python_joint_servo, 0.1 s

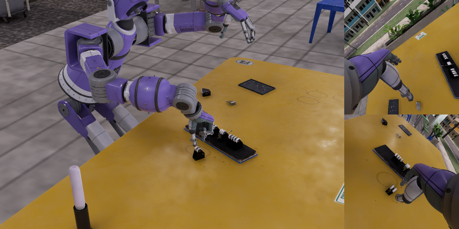R joints 120 45 -84 62 114 -77 -69, 615 -254 84, 1 -10 -99, 15 98 -10, 17, tips 15 24 124, 15 70 126, 7 43 74, -10 40 66. L joints 126 26 -46 94 57 -115 49, 572 108 341, 0 0 -100, -100 0 0, 96, tips 15 12 123, 21 -106 124, 4 -106 125, -13 -107 122. Torso joints 297. Base. Camera 1266 -1398 905, -49 73 -48, 84 54 -3
right.servo_j([2.092, 0.786, -1.461, 1.078, 1.992, -1.349, -1.201])
right.gripper.move(0.017)
right.move_thumb(0.015, 0.024, 0.124)
right.move_index(0.015, 0.070, 0.126)
right.move_middle(0.007, 0.043, 0.074)
right.move_ring(-0.010, 0.040, 0.066)
left.servo_j([2.207, 0.447, -0.806, 1.649, 1.002, -2.011, 0.855])
left.gripper.move(0.096)
left.move_thumb(0.015, 0.012, 0.123)
left.move_index(0.021, -0.106, 0.124)
left.move_middle(0.004, -0.106, 0.125)
left.move_ring(-0.013, -0.107, 0.122)
torso.move(0.297)
base.move(0.000, 0.000, 0.000)

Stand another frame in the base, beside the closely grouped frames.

right.servo_j([2.036, 0.887, -1.413, 1.187, 2.014, -1.181, -1.017])
right.move_thumb(0.015, 0.025, 0.124)
right.move_index(0.015, 0.069, 0.126)
left.servo_j([2.207, 0.447, -0.806, 1.649, 1.002, -2.010, 0.854])
